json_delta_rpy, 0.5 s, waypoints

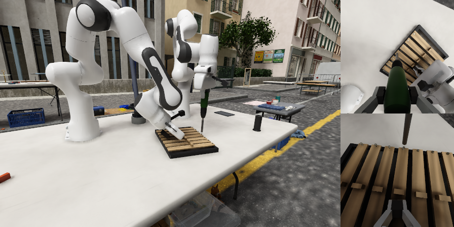R 417 6 40, 18 70 -69, 97 -24 1, 0. L 470 132 239, -1 0 -100, 31 -95 0, 38. Camera 1008 -524 355, -76 61 -25, 62 78 2

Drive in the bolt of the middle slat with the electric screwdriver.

{"right": {"position": {"x": -1.0, "y": -0.3, "z": -3.9}, "rotation": {"roll": -0.2, "pitch": 0.2, "yaw": 0.1}}, "left": {"position": {"x": 0.1, "y": 0.0, "z": 1.0}, "rotation": {"roll": 0.1, "pitch": 0.1, "yaw": -0.1}, "grip": 0.35}}
